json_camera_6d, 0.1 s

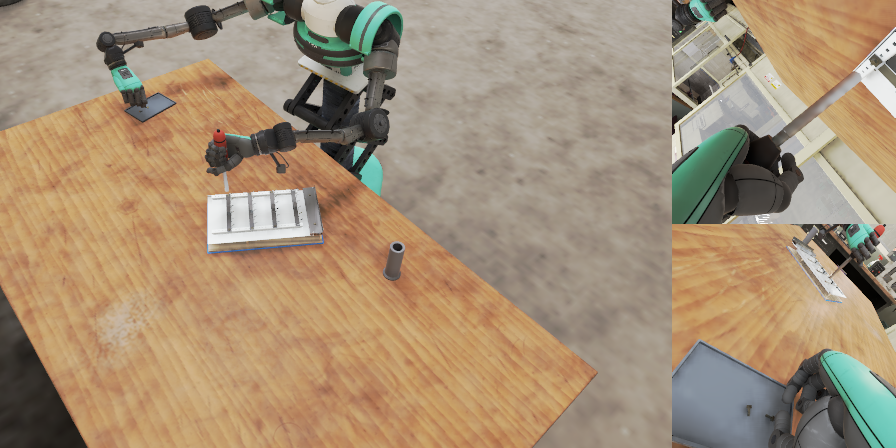R -669 -401 1787, -2 74 67, 69 50 -52, 2, tips 18 35 106, 18 59 108, 6 44 74, -10 40 66, -21 39 59. L -337 -140 1367, -63 62 -46, 76 40 -51, 0, tips 35 -64 103, 20 -38 67, 5 -36 67, -9 -32 62, -22 -31 61. Base. Camera 1115, 6 -67 -74
{"right": {"position": [-0.669, -0.401, 1.787], "rotation": [0.723, -0.453, 0.522, 0.690, 0.500, -0.523], "gripper": 0.002, "thumb": [0.018, 0.035, 0.106], "index": [0.018, 0.059, 0.108], "middle": [0.006, 0.044, 0.074], "ring": [-0.010, 0.040, 0.066], "little": [-0.021, 0.039, 0.059]}, "left": {"position": [-0.337, -0.140, 1.367], "rotation": [0.139, 0.675, 0.725, 0.761, 0.396, -0.514], "gripper": 0.000, "thumb": [0.035, -0.064, 0.103], "index": [0.020, -0.038, 0.067], "middle": [0.005, -0.036, 0.067], "ring": [-0.009, -0.032, 0.062], "little": [-0.022, -0.031, 0.061]}, "base": [0.000, 0.000, 0.000]}

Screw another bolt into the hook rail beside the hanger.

{"right": {"position": [-0.671, -0.389, 1.802], "rotation": [0.693, -0.479, 0.539, 0.721, 0.479, -0.501], "gripper": 0.001, "thumb": [0.018, 0.035, 0.106], "index": [0.018, 0.059, 0.108], "middle": [0.006, 0.043, 0.074], "ring": [-0.010, 0.040, 0.066], "little": [-0.021, 0.039, 0.059]}, "left": {"position": [-0.337, -0.141, 1.367], "rotation": [0.141, 0.672, 0.727, 0.760, 0.397, -0.514], "gripper": 0.000, "thumb": [0.035, -0.065, 0.102], "index": [0.020, -0.047, 0.057], "middle": [0.005, -0.046, 0.059], "ring": [-0.010, -0.042, 0.056], "little": [-0.021, -0.039, 0.048]}, "base": [0.000, 0.000, 0.000]}
